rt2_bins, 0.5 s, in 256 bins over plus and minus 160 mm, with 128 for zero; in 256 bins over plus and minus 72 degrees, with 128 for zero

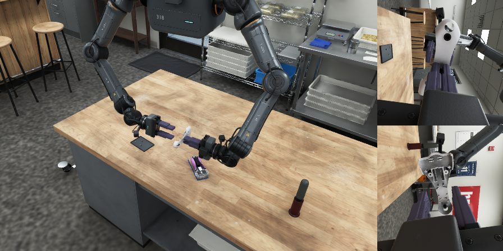R 269 66 242, 3 100 -5, -13 6 99, 38. L 283 153 239, -3 -100 5, -12 6 99, 5. Base. Camera 1221 581 1077, -73 -33 -59, -42 91 2

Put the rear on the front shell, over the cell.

0 128 91 141 128 128 128 153 124 124 129 145 95 125 255 128 128 128
